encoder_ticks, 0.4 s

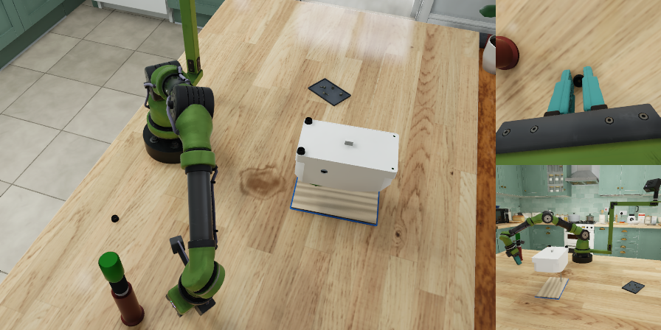R joints 48 59 -18 63 -22 93 -59, 240 -429 21, -30 17 -94, 50 87 0, 17. Camera 497 -789 904, -22 63 -74, 94 34 0
2591,2716,1846,2764,1795,3102,1374,17

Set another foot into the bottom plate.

2563,2668,1831,2762,1788,3191,1421,11
